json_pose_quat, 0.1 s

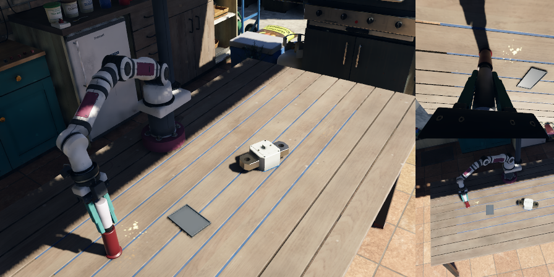R 267 -498 116, 23 0 -97, -1 100 0, 32. Camera 943 -900 860, -52 65 -56, 80 60 -4
{"arm": {"position": [0.267, -0.498, 0.116], "rotation": [0.116, -0.004, 0.993, 0.000], "gripper": 0.032}}

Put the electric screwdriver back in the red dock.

{"arm": {"position": [0.266, -0.497, 0.115], "rotation": [0.114, -0.003, 0.993, 0.003], "gripper": 0.000}}
